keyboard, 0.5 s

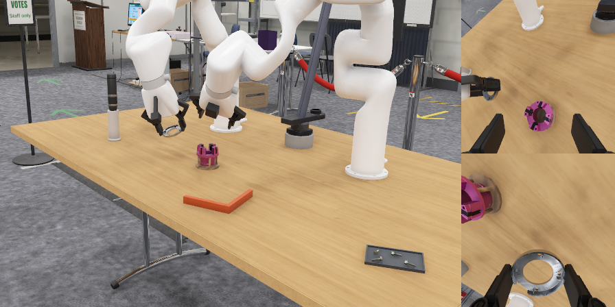R -182 410 1625, 29 93 22, -95 26 16, 67. L -35 349 1505, -6 71 70, 94 28 -20, 84. Camera 510, 1 29 96, 100 -2 0

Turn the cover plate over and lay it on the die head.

R> d67 r66 s44 i14 e42 l36 x17 L> d2 r7 s5 i18 e5 j26
